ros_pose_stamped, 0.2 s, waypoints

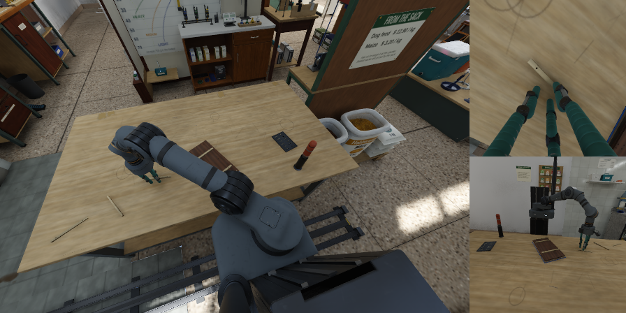R 495 456 24, 0 0 -100, 98 -18 0, 34. Base. Camera 8 148 802, 54 -16 -83, -29 -96 0
pose: {position: {x: 0.4946, y: 0.4564, z: 0.0238}, orientation: {x: 0.767, y: 0.642, z: 0.002, w: 0.000}}
gripper: {position: 0.0342}
base: {forward: 0.0000, left: 0.0000, turn_left: 0.000}

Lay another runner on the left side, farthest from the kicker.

pose: {position: {x: 0.5025, y: 0.4551, z: 0.0198}, orientation: {x: 0.767, y: 0.642, z: 0.002, w: 0.000}}
